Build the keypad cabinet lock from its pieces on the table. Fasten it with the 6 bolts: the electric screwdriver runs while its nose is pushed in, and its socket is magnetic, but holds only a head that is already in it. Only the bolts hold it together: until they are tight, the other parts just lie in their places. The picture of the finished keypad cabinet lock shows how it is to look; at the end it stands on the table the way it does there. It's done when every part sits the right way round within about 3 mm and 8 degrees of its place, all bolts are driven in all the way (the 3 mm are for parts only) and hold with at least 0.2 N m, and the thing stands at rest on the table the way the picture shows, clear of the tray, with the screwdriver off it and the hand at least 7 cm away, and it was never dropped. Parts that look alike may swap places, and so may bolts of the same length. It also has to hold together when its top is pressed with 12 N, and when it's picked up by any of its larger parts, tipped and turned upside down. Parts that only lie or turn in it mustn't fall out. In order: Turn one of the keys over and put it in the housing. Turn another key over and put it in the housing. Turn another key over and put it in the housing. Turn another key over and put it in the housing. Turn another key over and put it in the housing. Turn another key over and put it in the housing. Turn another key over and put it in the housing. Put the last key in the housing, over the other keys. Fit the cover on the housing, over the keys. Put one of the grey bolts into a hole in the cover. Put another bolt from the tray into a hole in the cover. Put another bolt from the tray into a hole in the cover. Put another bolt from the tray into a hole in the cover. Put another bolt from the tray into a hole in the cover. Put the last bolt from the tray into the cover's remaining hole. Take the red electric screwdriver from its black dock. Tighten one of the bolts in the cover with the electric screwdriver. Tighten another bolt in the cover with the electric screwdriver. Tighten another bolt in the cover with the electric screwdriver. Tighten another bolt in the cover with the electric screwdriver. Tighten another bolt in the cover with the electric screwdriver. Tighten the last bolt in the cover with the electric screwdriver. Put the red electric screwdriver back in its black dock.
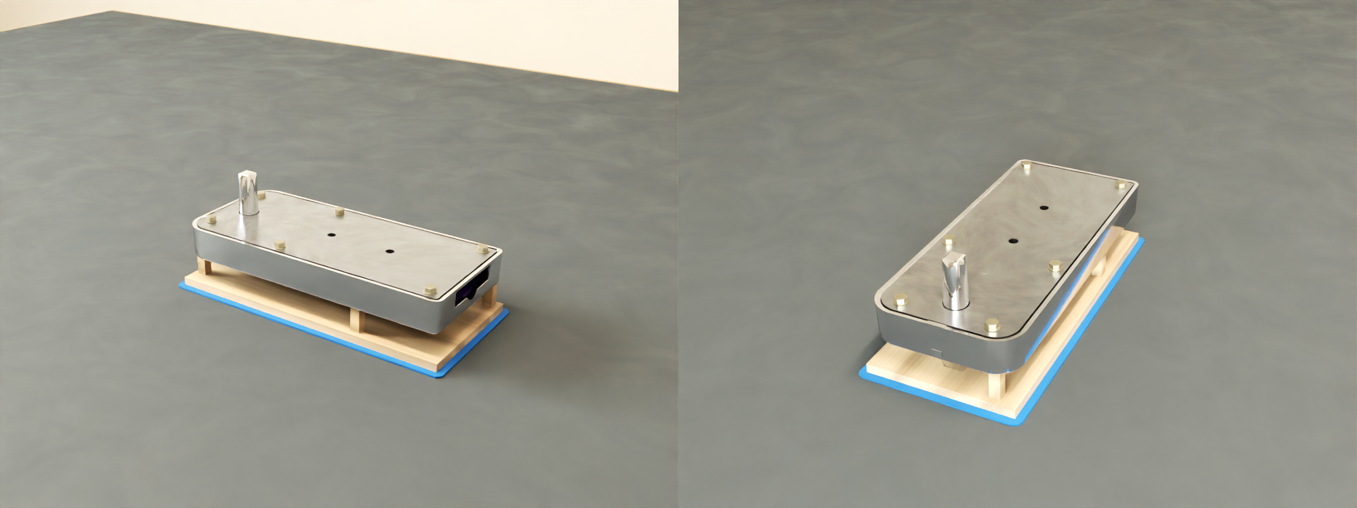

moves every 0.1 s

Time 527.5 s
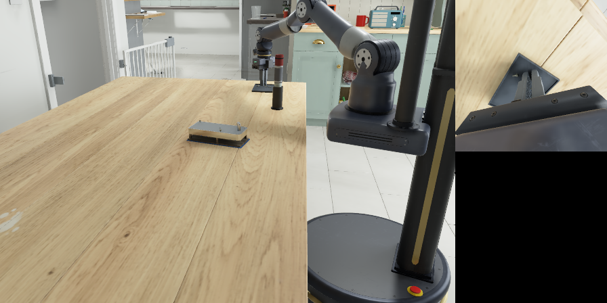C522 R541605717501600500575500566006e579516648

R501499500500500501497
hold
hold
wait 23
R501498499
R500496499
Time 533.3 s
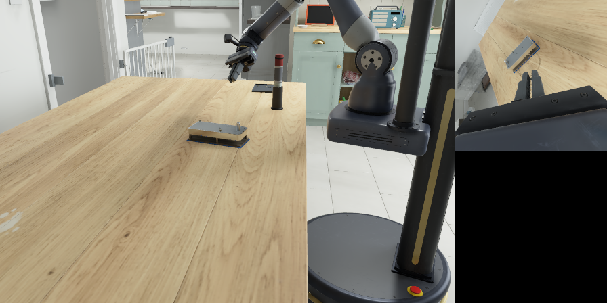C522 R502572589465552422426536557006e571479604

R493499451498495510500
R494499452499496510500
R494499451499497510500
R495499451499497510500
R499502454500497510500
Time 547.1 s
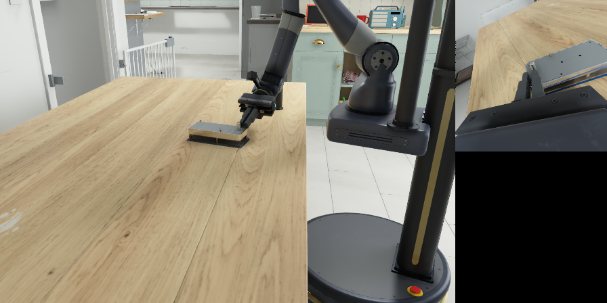C522 R511594531457538418411500546008e552488578

R501501499500499500504
hold
hold
hold
hold
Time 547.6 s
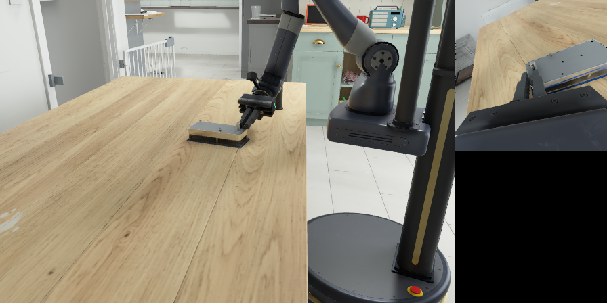C522 R511594531458538418411500546010e552489578

hold
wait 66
R501497500
R501495500
R501491501
R501487501
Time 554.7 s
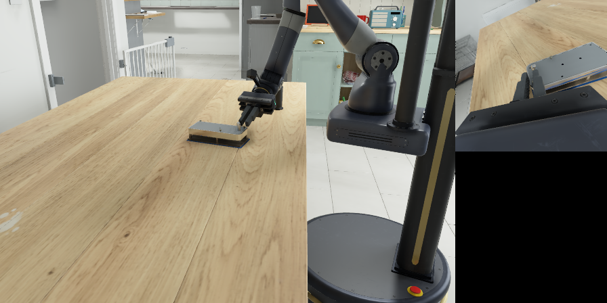C522 R511591531458538418411500546010e554487578

R500484502
R499481503
R495478508
R490477513
R483476521500499499500
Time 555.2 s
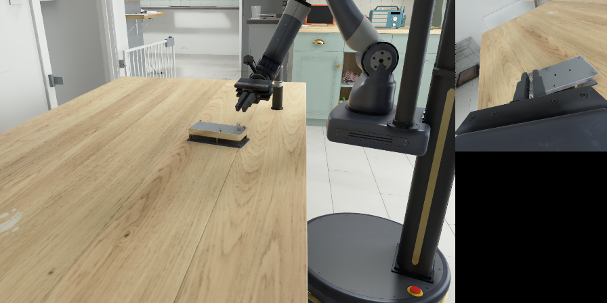C522 R507581535458538418411500546010e562480580

R479475527501498498500
R479478533501499498500
R482481537501499498505
R489487540502499497500
R497491543503499497500
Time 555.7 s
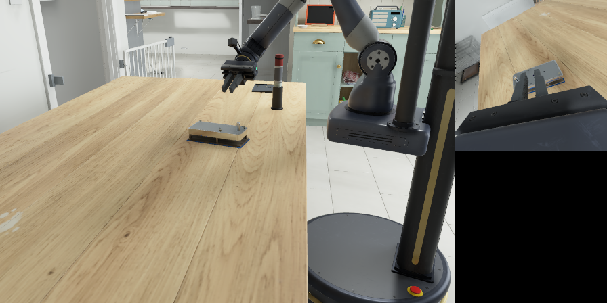C522 R498571555462543418410503543015e567477588

R504495547503499497500
R508498548503499497500
R509500548503500497500
R509500549504500496500
R509500549505501496503
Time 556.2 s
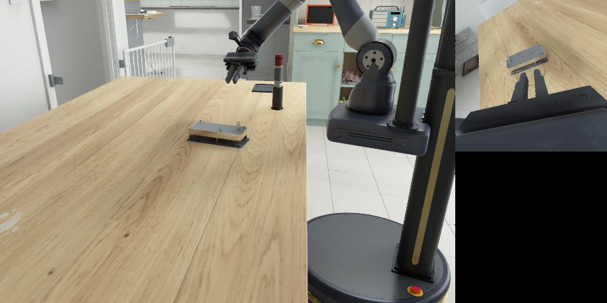C522 R502570581465550421410507543016e571477599

R509500549505501496500
R510500548505501495496
R510501548506501495500
R510501548506502495500
R509501549506502495500
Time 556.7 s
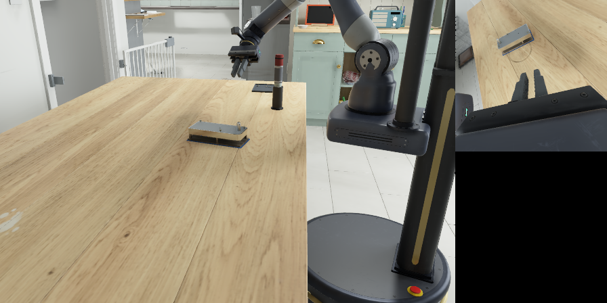C522 R506571608468561427412510547014e574479609

R509501548507503494500
R509501548507503494500
R510499548507503494500
R510499549508504494505
R509499548508505494500
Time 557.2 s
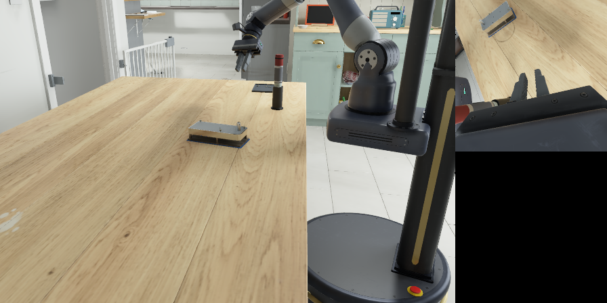C522 R511571634471573438417513554019e577482618

R509500548508505493500
R509501549508506493497
R509500548508506493500
R509500548509506493500
R509500547509507493500
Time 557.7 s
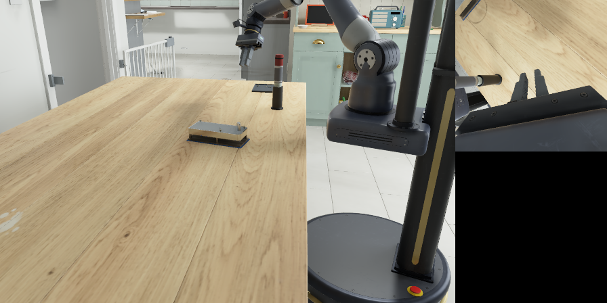C522 R516571661476585454425514565016e578488626

R509500547509508493500
R510501547509508492500
R511504545509508492500
R514509542509509493500
R518515538510510493500
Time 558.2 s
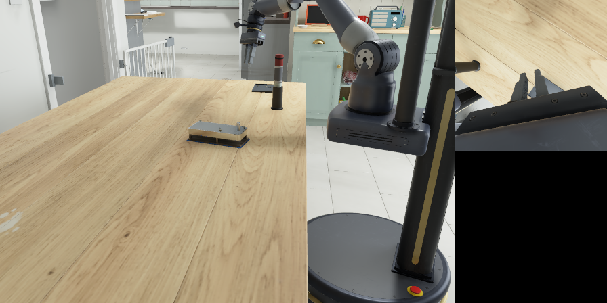C522 R522574686483594472439512578016e578496634

R522521534510510493500
R525526530510510492500
R527530528510510492500
R526531526510510492500
R525530525510510492500
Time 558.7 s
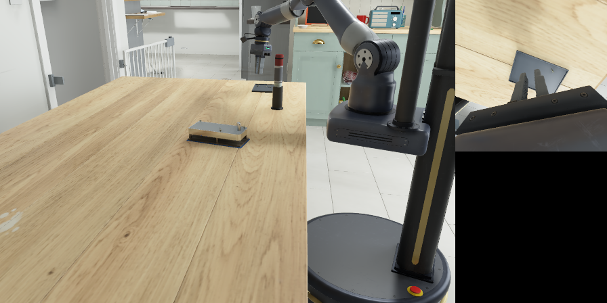C522 R535590702493599492456505590016e580501639

R521527522508509493500
R517523517506507495500
R512517511504505497500
R507510505502502498500
R503504502
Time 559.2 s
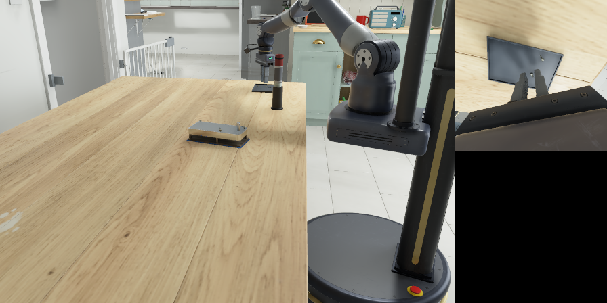C522 R542600709500600499465501594016e580506643

hold
R500500499501500500500
hold
hold
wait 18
R501499499500500500495
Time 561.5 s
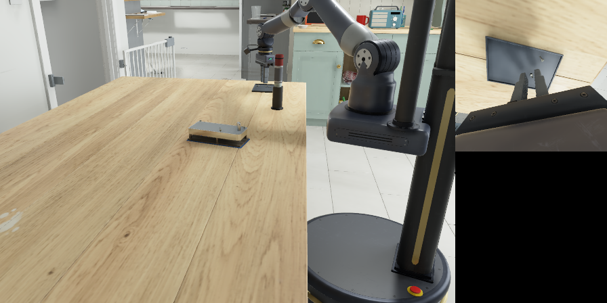C522 R541600709500600500465500594016e580506643

R501502499
R501505499500499500500
R501507499
R501507499
R501505499
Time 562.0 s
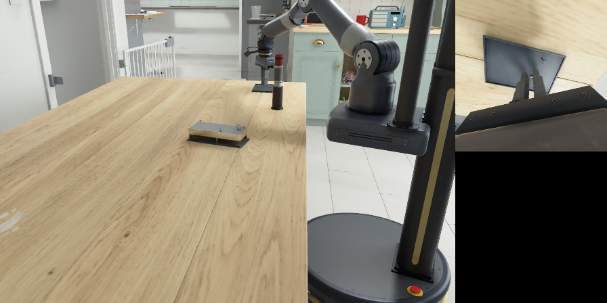C522 R542603709500600500464500593011e579507643

R501504499
R500503499
R500502499
R501501499
R501501499
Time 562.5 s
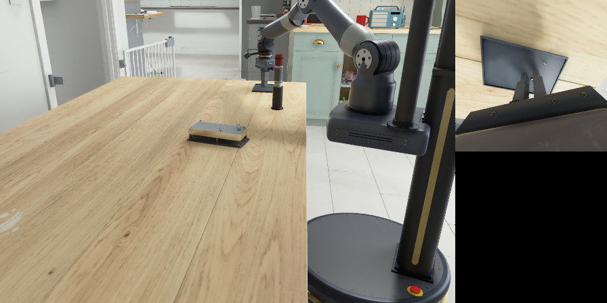C522 R542605709500600500464500593011e579508644

hold
hold
R501500499
R501500499500500500496
hold
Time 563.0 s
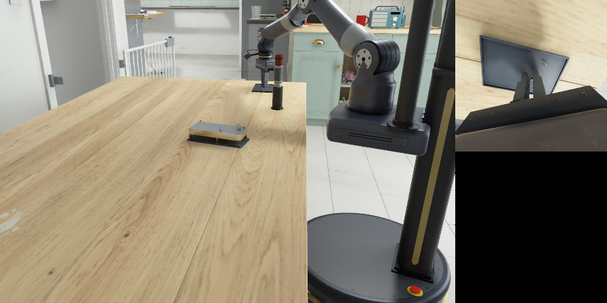C522 R542605709500600500464500593007e579508644

hold
R500499499500500500497
hold
hold
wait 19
R501497499
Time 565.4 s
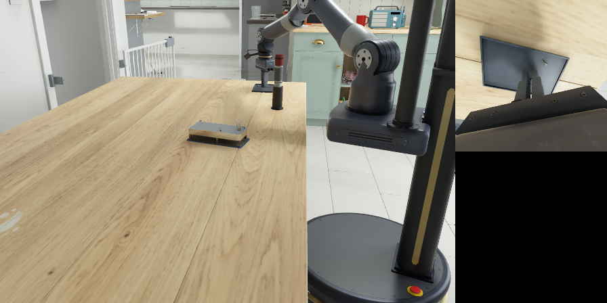C522 R542605709500600500464500593006e579508644

R501494498
R499489494499499501500
R496483488498497502500
R492479479496495503500
R488479470495493504500
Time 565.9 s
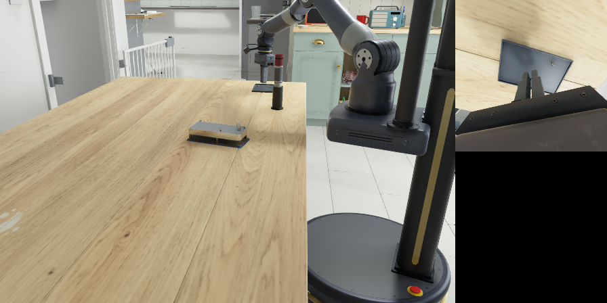C522 R539598702497600496459503591006e580502641

R485482462494492504500
R484485458493491505500
R483491456493491505500
R482495454493491505500
R481497453492490505500
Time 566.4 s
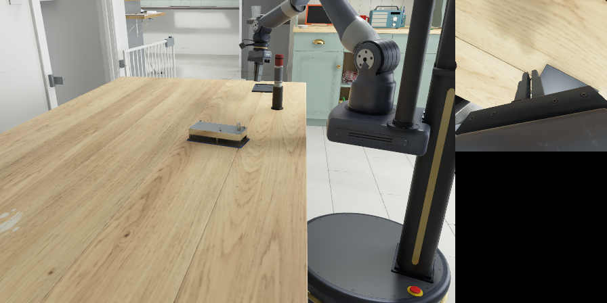C522 R530593679490598483444509582006e579492631

R482497454492490505500
R482497454492491505500
R483496455492491505500
R483497454492491505500
R483497454492491505500
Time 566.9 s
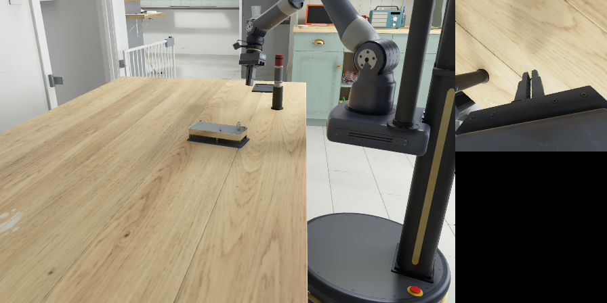C522 R520591654486593467429515569006e575488623

R483497455492491504500
R482497455492491504500
R482497454492490505500
R483496455492491505500
R483496456492491505500
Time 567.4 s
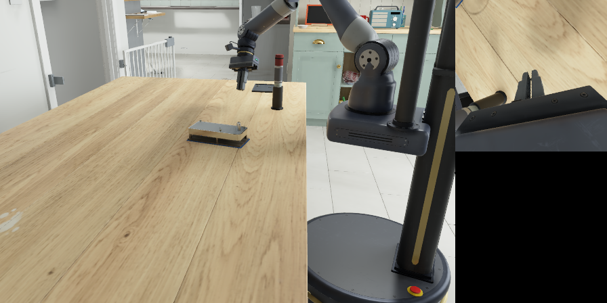C522 R510590629486586451417517554006e570487616

R483497455492491505500
R483498455492491505500
R483497455492491505500
R483497454492491504500
R483497455492491504500
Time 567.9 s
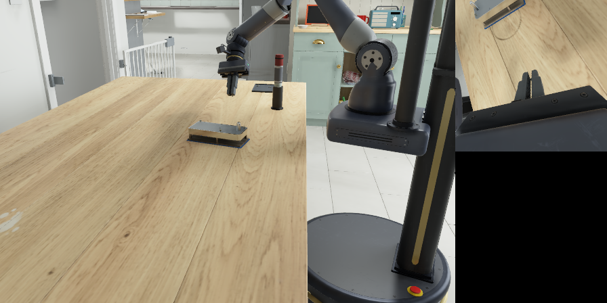C522 R501589605490577437408517536006e563488609

R483497456491491505500
R483497456491492505500
R483497456491492505500
R483497457492492505500
R482498457492492504500
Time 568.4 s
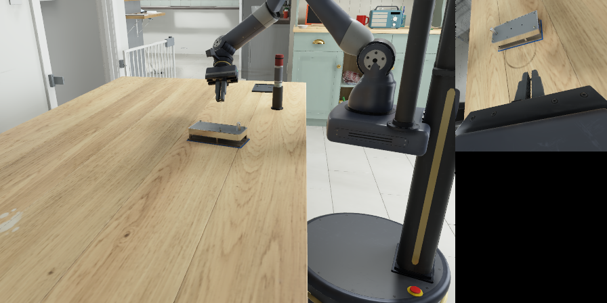C522 R491588581495566425403513518006e554493602

R483497456491492504500
R484497456491492504500
R483497456491492505500
R483497456491492505500
R483497456491492504500
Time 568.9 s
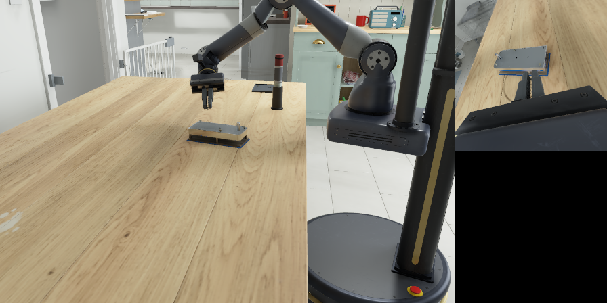C522 R481587556503552415400507501006e545501593

R482497457491493504500
R483498458491493504500
R485500463491494503500
R488502468493495503500
R492505477495496502500
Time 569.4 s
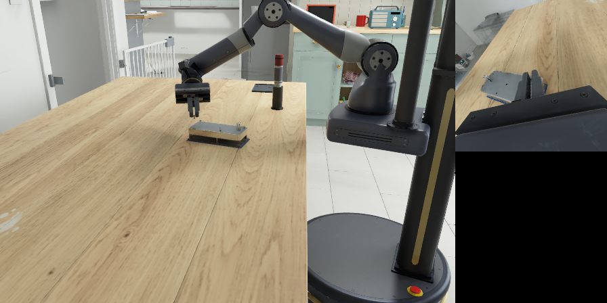C522 R473587536511540409401501488006e536514583

R495507485496498501500
R498508494498499501500
R500506498
R501503500
R501501500
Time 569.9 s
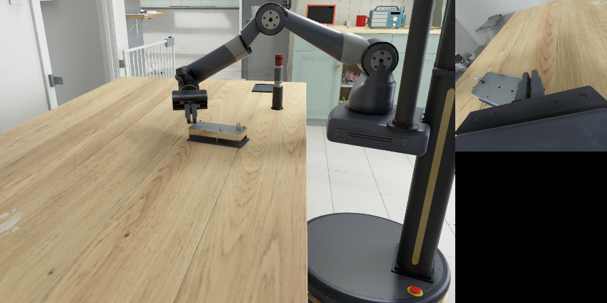C522 R472591533512538408401500487006e534520581

hold
hold
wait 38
R501501500
R501502500
hold
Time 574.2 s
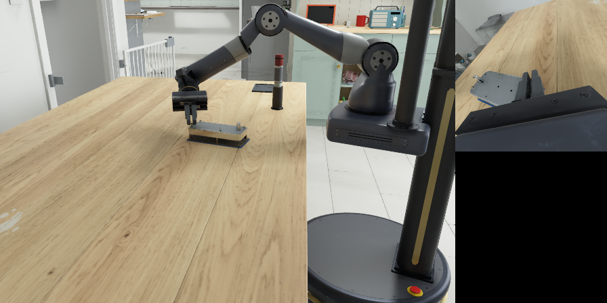C522 R472592533512538408401500487006e534521581

R501500499
hold
R501500500
R501500500
R501500500
